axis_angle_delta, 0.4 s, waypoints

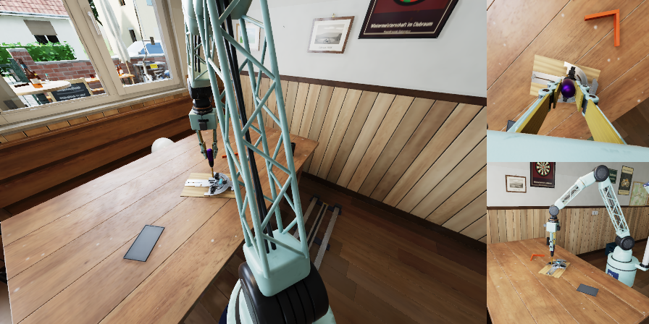R 594 -378 958, -1 -1 -100, -80 -59 1, 34. Base. Head -56 37. Camera 28 138 1456, 45 -67 -60, -83 -56 0

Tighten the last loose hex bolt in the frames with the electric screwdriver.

position: 0.0 0.0 -0.3; rotation: -0.15 -0.99 -0.06 0.2; gripper: 0.0
